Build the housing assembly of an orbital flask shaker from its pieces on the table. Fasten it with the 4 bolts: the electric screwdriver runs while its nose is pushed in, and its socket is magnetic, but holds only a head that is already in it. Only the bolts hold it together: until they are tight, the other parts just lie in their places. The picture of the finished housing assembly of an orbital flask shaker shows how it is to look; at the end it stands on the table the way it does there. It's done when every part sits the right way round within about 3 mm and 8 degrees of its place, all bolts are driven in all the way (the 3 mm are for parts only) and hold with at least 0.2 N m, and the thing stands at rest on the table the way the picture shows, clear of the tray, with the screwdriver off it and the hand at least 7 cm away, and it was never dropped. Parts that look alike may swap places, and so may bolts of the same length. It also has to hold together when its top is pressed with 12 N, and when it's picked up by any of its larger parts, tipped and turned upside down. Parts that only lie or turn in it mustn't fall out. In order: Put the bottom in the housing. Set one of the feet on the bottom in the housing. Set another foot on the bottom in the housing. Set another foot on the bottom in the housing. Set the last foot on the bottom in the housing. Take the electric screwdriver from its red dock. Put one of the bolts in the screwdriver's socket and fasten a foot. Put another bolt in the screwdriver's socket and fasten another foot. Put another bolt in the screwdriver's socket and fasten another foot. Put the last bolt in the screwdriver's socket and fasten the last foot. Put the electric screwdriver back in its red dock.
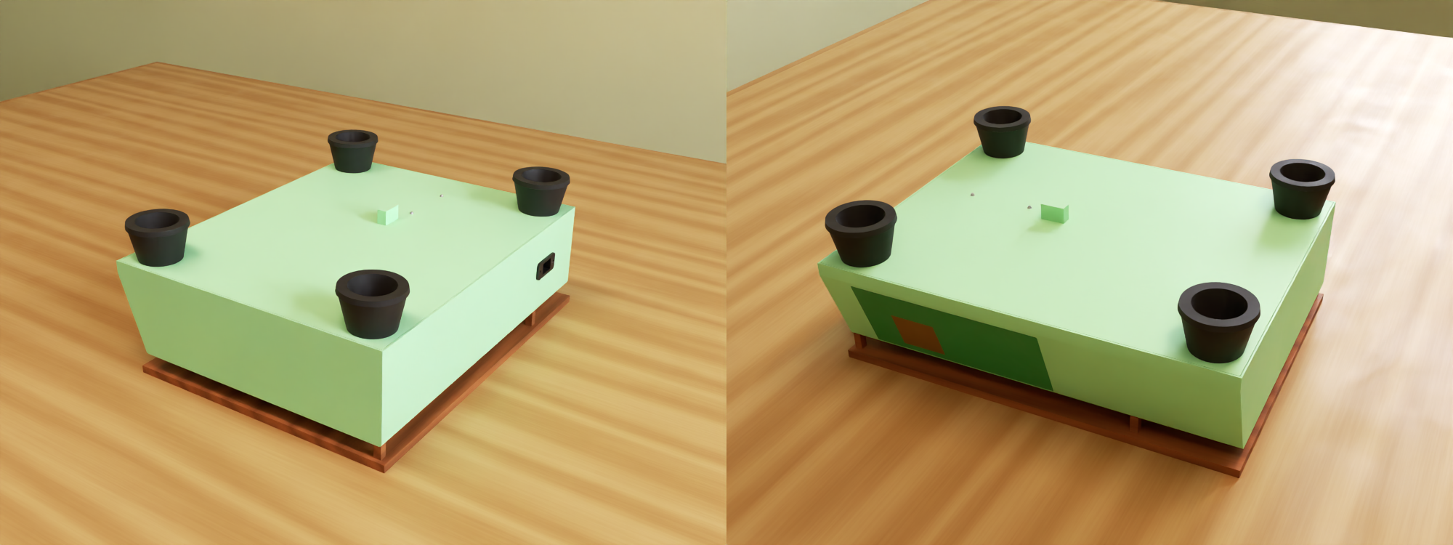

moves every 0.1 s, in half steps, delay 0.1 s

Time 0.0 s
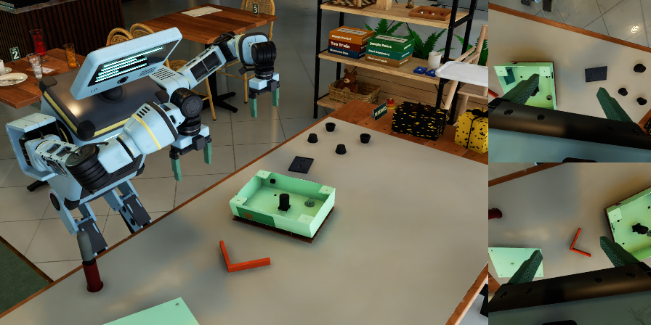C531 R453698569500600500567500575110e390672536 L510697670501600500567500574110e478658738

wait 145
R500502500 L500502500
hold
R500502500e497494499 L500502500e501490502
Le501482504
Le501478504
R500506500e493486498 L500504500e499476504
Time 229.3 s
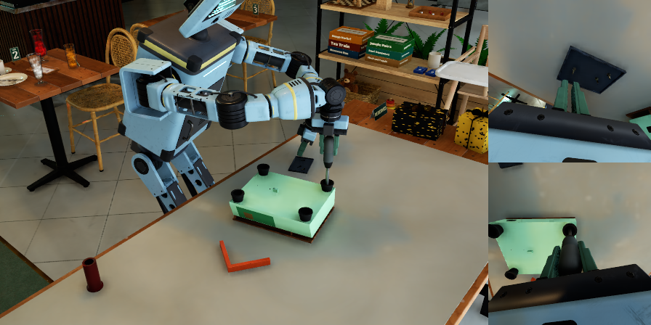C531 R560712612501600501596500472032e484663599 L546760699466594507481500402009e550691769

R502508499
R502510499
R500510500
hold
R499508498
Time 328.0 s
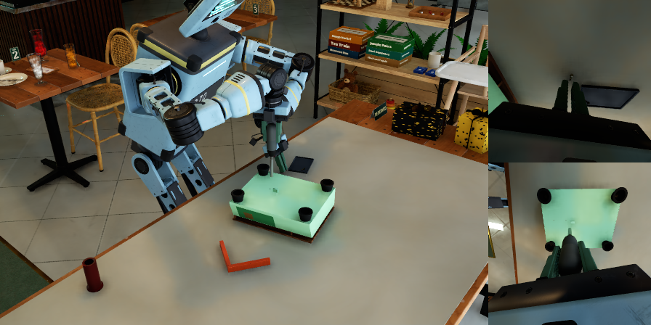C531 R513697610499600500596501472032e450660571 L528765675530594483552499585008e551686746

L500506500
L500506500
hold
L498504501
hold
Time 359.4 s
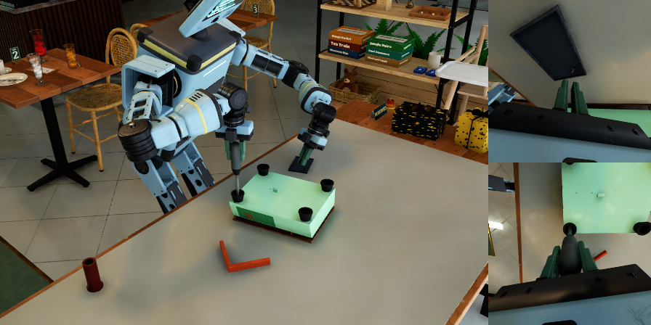C531 R484708601501600500596500472032e418668564 L545760678458587472555500416007e547700766

R500508500
R500506500
R500506500
R500508500
R500510500
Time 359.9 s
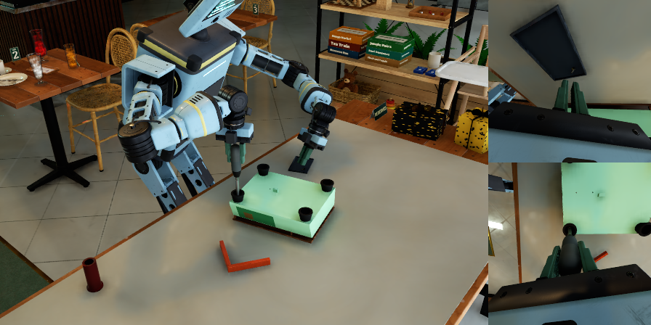C531 R484710601501600500596500472032e418669564 L545760678458587472555500416007e547700766

hold
hold
hold
hold
hold
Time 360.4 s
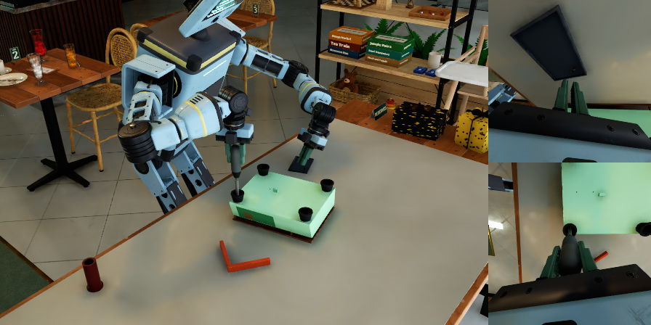C531 R484710601500600500596500472032e418669564 L545760678458587472555500416007e547700766

R502508499
hold
R499506498
hold
hold
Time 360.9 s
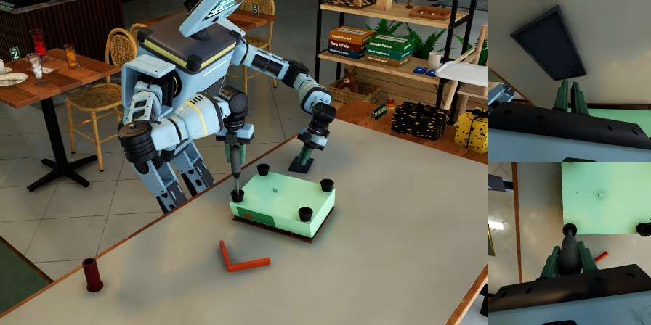C531 R484711601500600501596500472032e418669564 L545760678458587472555500416007e547700766

hold
hold
hold
Re508548506
hold
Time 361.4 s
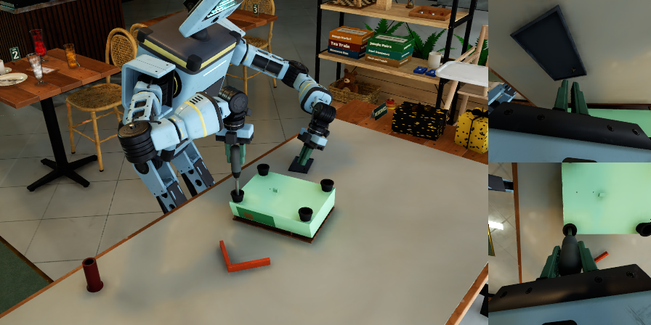C531 R484710601500600500596500472032e417669564 L545760678458587472555500416007e547700766

hold
hold
hold
hold
hold
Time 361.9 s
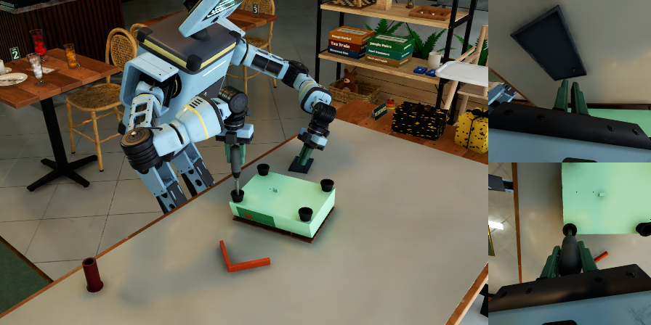C531 R484711601500600500596500472032e419675564 L545760678458587472555500416007e547700766

R502506499
hold
hold
hold
hold
